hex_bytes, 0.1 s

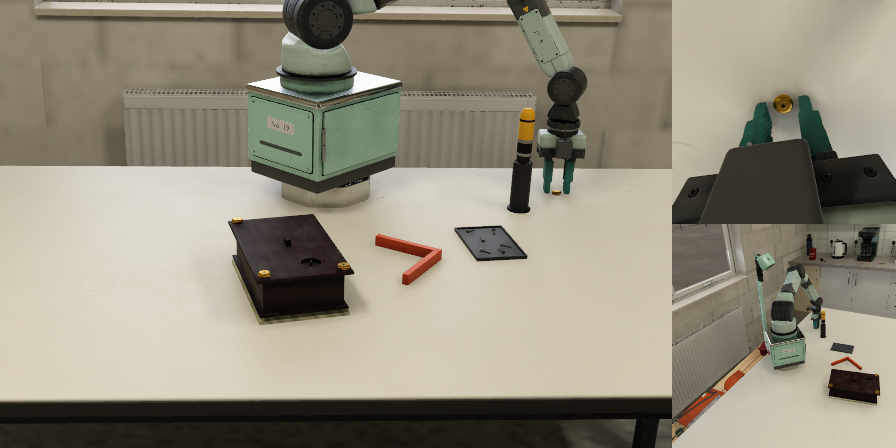R 491 696 1955, 0 100 0, -100 0 6, 31. Camera 710, 1 38 93, 100 -2 0

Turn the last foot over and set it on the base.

827804800800800800AB4
